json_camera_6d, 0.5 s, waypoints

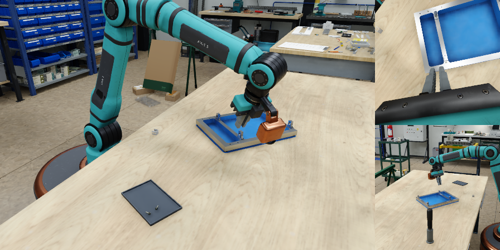R 176 -5 948, -18 63 76, 92 -16 36, 10. Base. Camera 518, 0 -90 -44
{"arm": {"position": [0.176, -0.005, 0.948], "rotation": [-0.347, -0.759, 0.550, 0.920, -0.163, 0.356], "gripper": 0.010}, "base": [0.000, 0.000, 0.000]}

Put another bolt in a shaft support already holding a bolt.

{"arm": {"position": [0.175, -0.004, 0.946], "rotation": [-0.348, -0.760, 0.549, 0.920, -0.165, 0.354], "gripper": 0.010}, "base": [-0.052, -0.115, 0.000]}
